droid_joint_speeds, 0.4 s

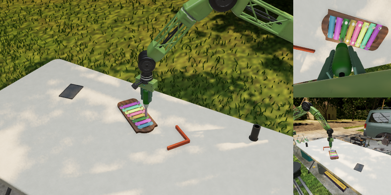R joints -10 60 81 0 38 -54, 990 159 137, 0 0 -100, 90 -44 0, 35. Torso joints 791. Base. Camera 812 1473 1123, 11 -80 -59, -99 -14 1

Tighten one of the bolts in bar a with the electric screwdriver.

[0.00, -0.02, 0.00, 0.00, 0.02, 0.00, 0.80, 0.000, 0.000, 0.000, 0.000]
